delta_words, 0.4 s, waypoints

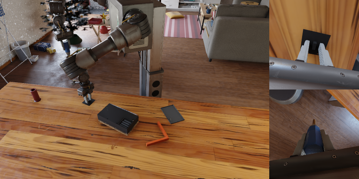R -521 631 1317, 1 100 0, -78 1 -62, 34. L -337 875 997, 0 100 0, 48 0 88, 26. Base. Camera 892, -1 62 78, 100 2 0

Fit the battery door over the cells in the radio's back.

R up 1 close 34 L right 1 down 2 close 26 B500500500
